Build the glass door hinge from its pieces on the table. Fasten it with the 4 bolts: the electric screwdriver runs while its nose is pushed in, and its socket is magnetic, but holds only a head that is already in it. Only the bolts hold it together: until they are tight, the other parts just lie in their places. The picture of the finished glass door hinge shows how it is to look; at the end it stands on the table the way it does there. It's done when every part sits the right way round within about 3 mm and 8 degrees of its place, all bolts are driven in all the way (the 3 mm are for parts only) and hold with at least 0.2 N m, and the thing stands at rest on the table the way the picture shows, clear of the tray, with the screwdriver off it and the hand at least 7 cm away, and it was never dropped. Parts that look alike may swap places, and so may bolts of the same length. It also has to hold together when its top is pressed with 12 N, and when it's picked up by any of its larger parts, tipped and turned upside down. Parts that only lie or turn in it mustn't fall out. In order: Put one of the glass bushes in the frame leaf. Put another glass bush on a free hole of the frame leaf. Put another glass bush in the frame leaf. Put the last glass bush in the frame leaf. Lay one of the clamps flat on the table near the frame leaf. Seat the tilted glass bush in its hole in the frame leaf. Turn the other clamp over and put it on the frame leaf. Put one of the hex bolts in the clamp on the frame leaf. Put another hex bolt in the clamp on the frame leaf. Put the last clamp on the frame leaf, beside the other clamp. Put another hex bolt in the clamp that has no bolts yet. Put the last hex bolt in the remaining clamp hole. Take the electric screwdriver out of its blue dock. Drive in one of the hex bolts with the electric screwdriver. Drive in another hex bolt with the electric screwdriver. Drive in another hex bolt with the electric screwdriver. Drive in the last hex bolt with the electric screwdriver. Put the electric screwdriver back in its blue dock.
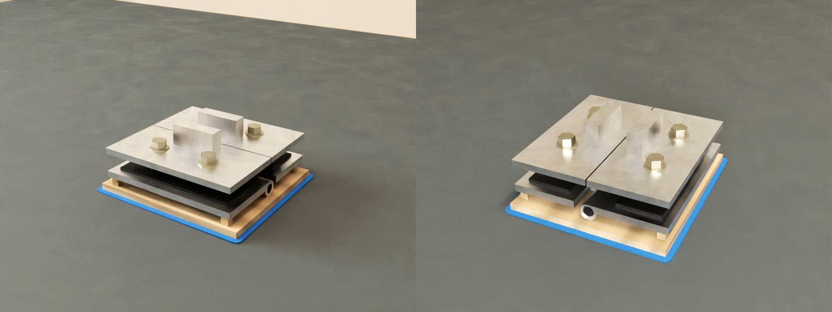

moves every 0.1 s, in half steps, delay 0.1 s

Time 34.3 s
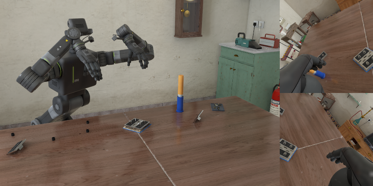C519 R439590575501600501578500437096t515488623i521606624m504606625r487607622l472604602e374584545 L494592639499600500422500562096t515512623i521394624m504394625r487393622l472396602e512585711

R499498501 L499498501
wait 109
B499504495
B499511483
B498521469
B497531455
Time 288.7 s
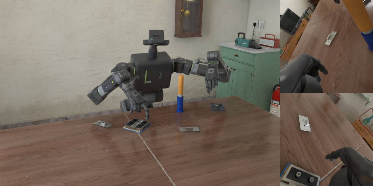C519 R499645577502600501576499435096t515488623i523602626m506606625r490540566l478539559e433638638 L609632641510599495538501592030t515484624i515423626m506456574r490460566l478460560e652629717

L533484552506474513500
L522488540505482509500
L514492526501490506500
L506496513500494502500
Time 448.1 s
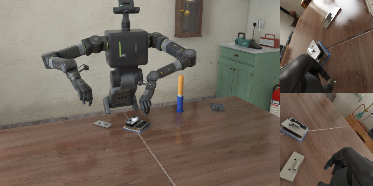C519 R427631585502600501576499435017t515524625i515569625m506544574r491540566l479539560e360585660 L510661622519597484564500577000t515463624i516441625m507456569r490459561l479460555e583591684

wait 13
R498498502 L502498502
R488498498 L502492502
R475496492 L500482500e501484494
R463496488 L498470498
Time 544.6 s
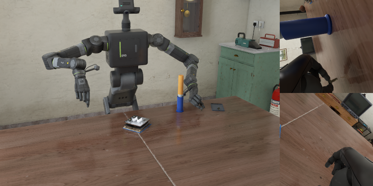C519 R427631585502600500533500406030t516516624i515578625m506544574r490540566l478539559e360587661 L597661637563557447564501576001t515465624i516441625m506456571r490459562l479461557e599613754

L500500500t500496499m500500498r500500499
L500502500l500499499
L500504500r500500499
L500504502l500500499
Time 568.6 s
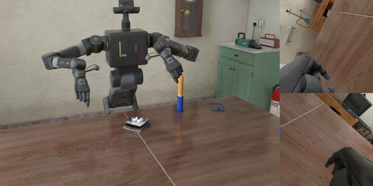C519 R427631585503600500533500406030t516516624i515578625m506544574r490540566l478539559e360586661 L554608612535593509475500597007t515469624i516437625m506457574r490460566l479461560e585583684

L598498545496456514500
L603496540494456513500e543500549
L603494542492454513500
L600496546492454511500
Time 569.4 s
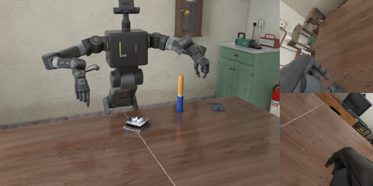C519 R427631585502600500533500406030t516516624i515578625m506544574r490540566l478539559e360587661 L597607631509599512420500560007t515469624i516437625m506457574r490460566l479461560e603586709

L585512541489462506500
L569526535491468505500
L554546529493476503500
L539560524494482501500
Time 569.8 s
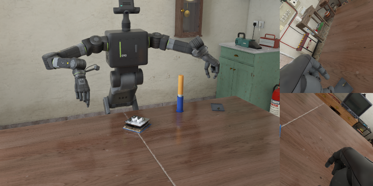C519 R427631585502600500533500406030t516516624i515578625m506544574r490540566l478539559e360587661 L610611637503600507409500542007t515469624i516437625m506457574r490460566l479461560e606586717

L530570519496486501500
L528572516496486501500
L528570516496486501500
L530568519496488499500
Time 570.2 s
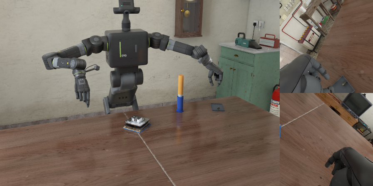C519 R427631585502600500533500406030t516516624i515578625m506544574r490540566l478539559e360587661 L617626641501600504405500532007t515469624i516437625m506457574r490460566l479461560e607591724

L530568519496488499500
L526570514496488501500e499514518
L524566514496488501500
L522558514496490499500
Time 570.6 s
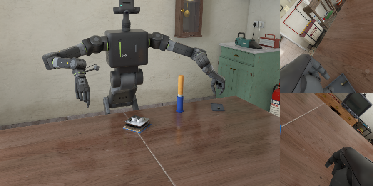C519 R427631585502600500533500406030t516516624i515578625m506544574r490540566l478539559e360587661 L623642644500600501403500522007t515469624i516437625m506457574r490460566l479461560e607595729

L516544513498492500500
L509528507498496500500
L503512505498498500500
hold
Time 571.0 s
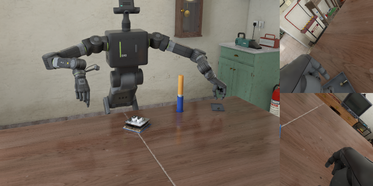C519 R427631585502600500533500406030t516516624i515578625m506544574r490540566l478539559e360587661 L626649645500600500402500519007t515469624i516437625m506457574r490460566l479461560e607597730

L500498502
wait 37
L500504500500498500500
L500512498500496500500
L499522494500494500500
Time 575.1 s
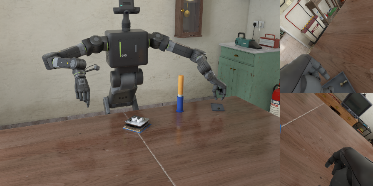C519 R427631585502600500533500406030t516516624i515578625m506544574r490540566l478539559e360587661 L626649645500600500402500518007t515469624i516437625m506457574r490460566l479461560e606598730

L499530492500492500500
L501536494500490500500
L501538496500490500500
L501534496500492500500
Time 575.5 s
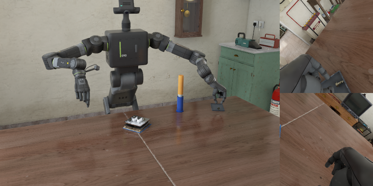C519 R427631585502600500533500406030t516516624i515578625m506544574r490540566l478539559e360587661 L626655644500600500401500513007t515469624i516437625m506457574r490460566l479461560e605601727

L501528496
L498522498
L498516502
L500510502
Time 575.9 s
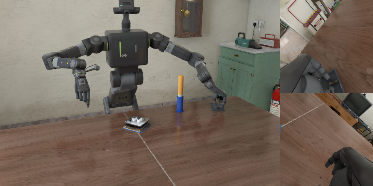C519 R427631585502600500533500406030t516516624i515578625m506544574r490540566l478539559e360587661 L626662643500600500400500509007t515469624i516437625m506457574r490460566l479461560e603604725

L500506500
L500502500
hold
Lt501499500i500501500
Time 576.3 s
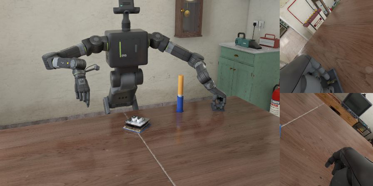C519 R427631585502600500533500406030t516516624i515578625m506544574r490540566l478539559e360587661 L626663643500600500400500509007t515469624i516438625m506457574r490460566l479461560e602605725

Lt500496500i500504500
hold
Lt500496500i500505500
Lt500496500i501505500
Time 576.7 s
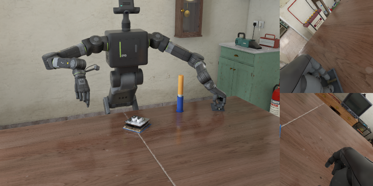C519 R427631585502600500533500406030t516516624i515578625m506544574r490540566l478539559e360587661 L626663643500600500400500509003t515466624i515439626m506457574r490460566l479461560e602605725

Lt500499500i500503499
Lm500500499r500500499l500500499
Lt501499499m500500498r500499498l500500498
Lt501496499i501504499m500500497
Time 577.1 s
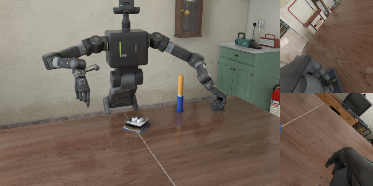C519 R427631585502600500533500406030t516516624i515578625m506544574r490540566l478539559e360587661 L626663643500600500400500509002t514466624i516441625m506457573r490460565l479461559e602605725

Lr500500498l500500498
hold
Lm500500499
hold
Lt501498499i500504499
hold
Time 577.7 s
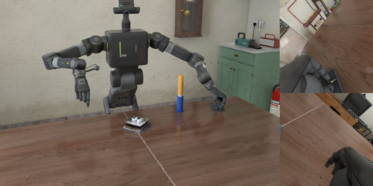C519 R427631585502600500533500406030t516516624i515578625m506544574r490540566l478539559e360587661 L626663643500600500400500509001t515465624i516441626m506457571r490460563l479461557e602605725

hold
hold
hold
Lt501497500
hold
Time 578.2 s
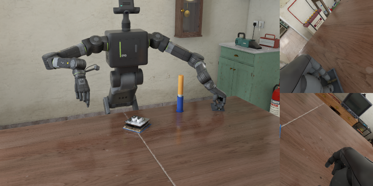C519 R427631585502600500533500406030t516516624i515578625m506544574r490540566l478539559e360587661 L626663643500600500400500509002t515466624i516441626m506457571r490460563l479461557e602605725

hold
L498500500
L498494500
L498486500
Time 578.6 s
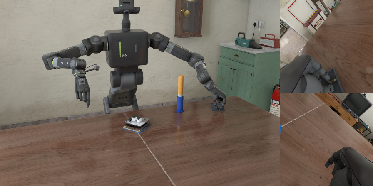C519 R427631585502600500533500406030t516516624i515578625m506544574r490540566l478539559e360587661 L626663643500600500400500509002t515466624i516441626m506457571r490460563l479461557e602605725

L498468498500502500500
L494452497502508500500e510476500
L490432497508518499500
L486416498512528498500
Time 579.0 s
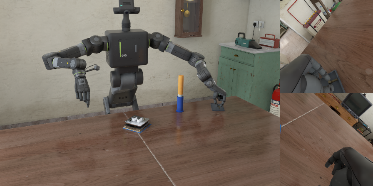C519 R427631585502600500533500406030t516516624i515578625m506544574r490540566l478539559e360587661 L626658642500600500401500511001t515466624i516442625m506457571r490460563l479461557e603602725

L482404497517536496500i500502499
L478396497519542495500
L477392494519546493500
L477394492518548491500
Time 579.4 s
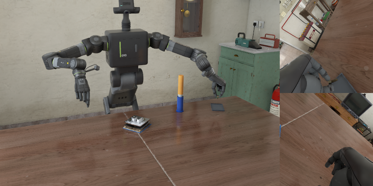C519 R427631585502600500533500406030t516516624i515578625m506544574r490540566l478539559e360586661 L622637642505599512408500539001t515466624i516442625m506457571r490460563l479461557e607593725

L477396492518548489500t500497499e510456489
L477402492518548487500
L477412494516548486500
L476430496514548486500
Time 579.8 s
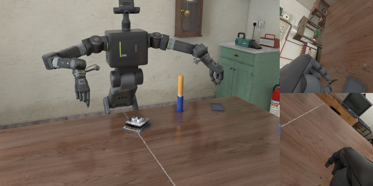C519 R427631585502600501533500406030t516516624i515578625m506544574r490540566l478539559e360587661 L617616640520596521426501568001t515465624i516442625m506457571r490460563l479461557e608585723

L476454498513548484500
L474476498513548482500
L474492500511546481500
L474498500509548481500
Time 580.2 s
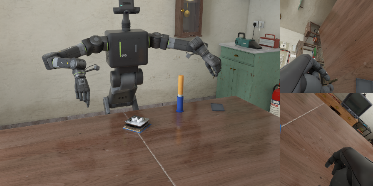C519 R427631585502600500533500406030t516516624i515578625m506544574r490540566l478539559e360587661 L613608640536591520449501586001t515465624i516442625m506457571r490460563l479461557e609582724

L474504500507548481500
L474510500505546481500t500497499
L476522500503544480500
L480536499501542482500
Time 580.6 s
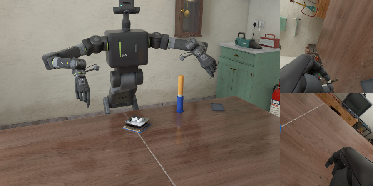C519 R427631585502600500533500406030t516516624i515578625m506544574r490540566l478539559e360587661 L608609639556583508485500599001t515465624i516442625m506457571r490460563l479461557e610583730

L482554499500540484500e504502539
L484570502498538484500
L484576502496536483500
L480584499496536485500
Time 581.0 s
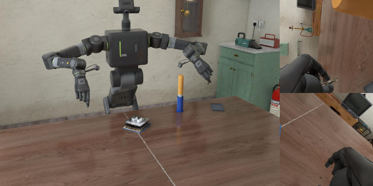C519 R427631585502600500533500406030t516516624i515578625m506544574r490540566l478539559e360586661 L605619638565576493510500600001t515465624i516441625m506457571r490460563l479461557e611583736

L480580499496536485500
L482582501494536485500
L485580504492536487500
L485580506492536487500
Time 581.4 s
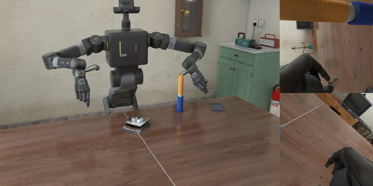C519 R427631585502600500533500406030t516516624i515578625m506544574r490540566l478539559e361586661 L601638637569567471538501593001t515465624i516441625m506457571r490460563l479461557e610589743

L485576504492536487500
L486574502494532489500
L490566500493526491500
L494554501495518493500
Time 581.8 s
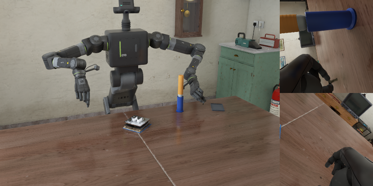C519 R427631585502600500533500406030t516516624i515578625m506544574r490540566l478539559e361586661 L598652637566560454557501582001t515465624i516442625m506457571r490460563l479461557e609592745

L498538502497512495500
L500524500e499508496
L502510500
hold
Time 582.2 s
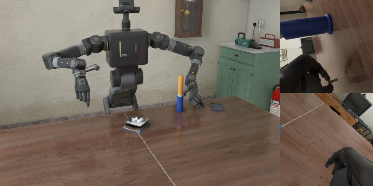C519 R427631585502600500533500406030t516516624i515578625m506544574r490540566l478539559e361586661 L597661637563556446565500576001t515465624i516442625m506457571r490460563l479461557e608597746

hold
hold
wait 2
Lt500496499i501504499m500500499r500499499l500499499
L500500500
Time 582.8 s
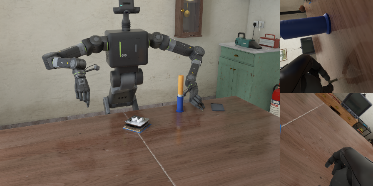C519 R427631585502600500533500406030t516516624i515578625m506544574r490540566l478539559e360586661 L598661637563556447564500576001t515465624i516442625m506457571r490460563l479461557e608597745

L500502502m500500498r500499498
L500504502l500500499
L498504502
L497504504
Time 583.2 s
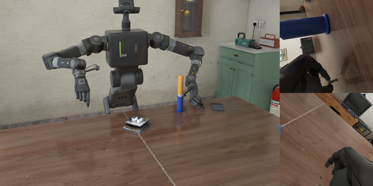C519 R427631585502600500533500406030t516516624i515578625m506544574r490540566l478539559e360586661 L598662637563556447564501576001t515465624i516442625m506456569r490459561l479460555e608597746

L495502505
L495502507t502496499
L495500505505500507500
L497498504510500514500
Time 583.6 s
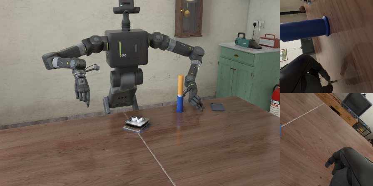C519 R427631585502600500533500406030t516516624i515578625m506544574r490540566l478539559e360586661 L596662638562558447564501576001t514465624i516442625m506456569r490459561l479460555e608597746

L502496500517500519500
L504496499522500526500
L505496497526500528500t502496499
L504496499526500530500
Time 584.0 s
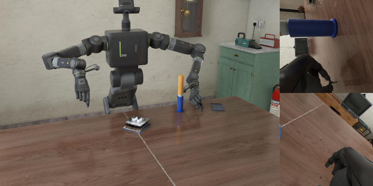C519 R427631585502600500533500406030t516516624i515578625m506544574r490540566l478539559e360586661 L596662638553571455564501577001t514465624i516442625m506456569r490459561l479460555e609592744

L502498498526500530500
L504498499524500528500
L505500497520498525500t502496499e504448458
L504500499519498523500
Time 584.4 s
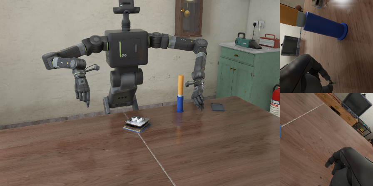C519 R427631585502600500533500406030t516516624i515578625m506544574r490540566l478539559e360586661 L596661638538587468564500576001t515465624i516442625m506457569r490459561l479460555e611581737

L506498499519498521500e498474471
L504498501519500521500
L502500500517500519500
L500500500512500516500
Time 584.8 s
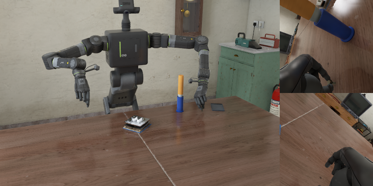C519 R427631585502600500533500406030t516516624i515578625m506544574r490540566l478539559e360586661 L597661638525595480564500577001t515465624i516442625m506457569r490459561l479460555e611575731

L498500500507500509500
L498500502
hold
hold
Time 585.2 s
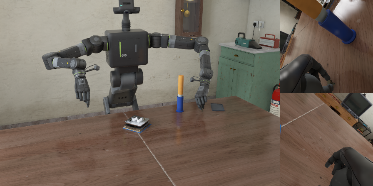C519 R427631585502600500533500406030t516516624i515578625m506544574r490540566l478539559e360586661 L597661638520597484564500577001t515465624i516442625m506457569r490459561l479460555e611577730

hold
hold
hold
hold
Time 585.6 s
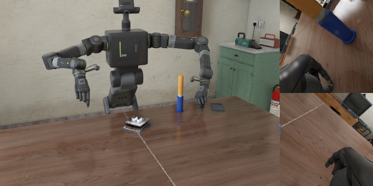C519 R427631585502600500533500406030t516516624i515578625m506544574r490540566l478539559e360586661 L597661638520597484564500577001t515465624i516442625m506457569r490459561l479460555e611577730

hold
hold
hold
hold
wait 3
